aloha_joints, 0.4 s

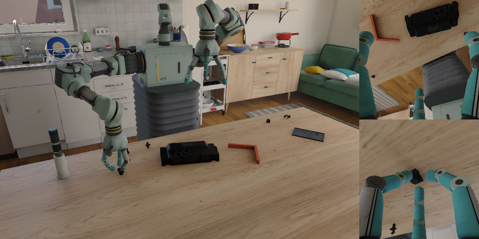R joints 98 58 -115 93 -111 85 -26, 499 -393 42, 0 0 -100, -82 -57 0, 26, tips 0 -21 147, 18 10 147, -18 11 147. L joints 124 2 -102 62 -96 120 -73, 518 -19 361, 0 0 -100, 0 -100 0, 142, tips 0 82 147, 71 -41 147, -71 -41 147. Torso joints 283. Base. Camera 1377 -513 625, -83 37 -41, 41 91 -1
[2.166, 0.041, -1.785, 1.078, -1.682, 2.099, -1.275, 1.00, 0.000, 0.082, 0.147, 0.071, -0.041, 0.147, -0.071, -0.041, 0.147, 1.718, 1.010, -2.008, 1.623, -1.944, 1.486, -0.447, 0.18, 0.000, -0.021, 0.147, 0.018, 0.010, 0.147, -0.018, 0.011, 0.147, 0.283, 0.000, 0.000, 0.000]

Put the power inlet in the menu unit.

[2.166, 0.041, -1.785, 1.078, -1.682, 2.099, -1.275, 1.00, 0.000, 0.082, 0.147, 0.071, -0.041, 0.147, -0.071, -0.041, 0.147, 1.694, 1.007, -2.006, 1.617, -1.948, 1.464, -0.437, 0.18, 0.000, -0.021, 0.147, 0.018, 0.010, 0.147, -0.018, 0.011, 0.147, 0.283, 0.000, 0.000, 0.000]
